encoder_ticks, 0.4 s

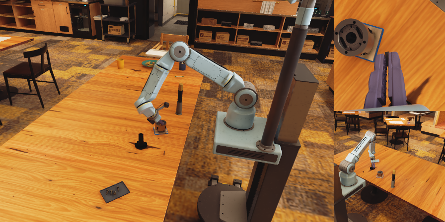R joints -3 56 19 101 -61 80 -27, 487 47 116, -40 -49 -78, -78 63 0, 4. Torso joints 585. Base. Camera 223 1225 881, 17 -85 -49, -97 -22 4
2017,2685,2262,3196,1351,2956,1743,4,585,0,0,2048

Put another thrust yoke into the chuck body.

1984,2704,2173,3201,1237,3002,1638,0,585,0,0,2048
